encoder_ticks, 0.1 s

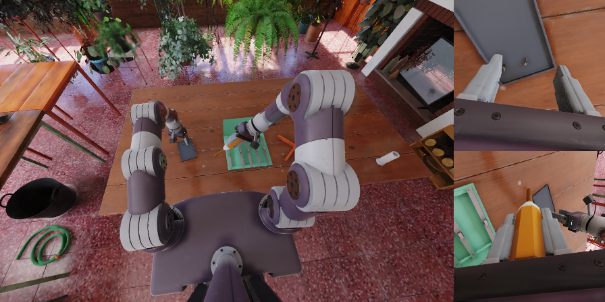R joints 6 4 43 103 57 50 -52, 380 -75 1009, 2 64 -77, 0 77 64, 33. L joints 3 71 3 69 0 37 -22, 565 212 803, 0 0 -100, 32 95 0, 70. Torso joints 736. Base. Camera 10 -8 1595, 49 -6 -87, -12 -99 0
2111,2094,2541,3222,2701,2614,1462,33,2078,2853,2081,2836,2047,2470,1803,70,736,0,0,2048

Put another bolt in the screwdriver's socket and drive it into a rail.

2112,2094,2541,3222,2700,2615,1462,0,2077,2847,2084,2833,2048,2476,2059,70,736,0,0,2048
